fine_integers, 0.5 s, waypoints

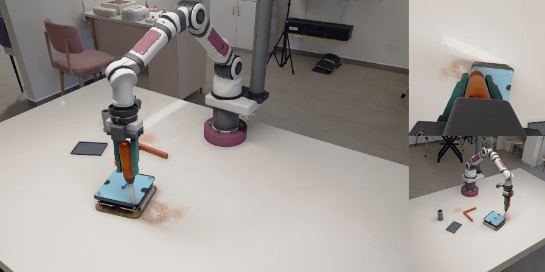R 516 -2 930, 13 4 -99, 30 -95 0, 31. Camera 973 529 1455, -71 -46 -53, -54 84 0
51597,-200,93021,-30786,-4722,-2154,3125

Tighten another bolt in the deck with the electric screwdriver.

51581,-236,92357,-30754,-4709,-2158,0
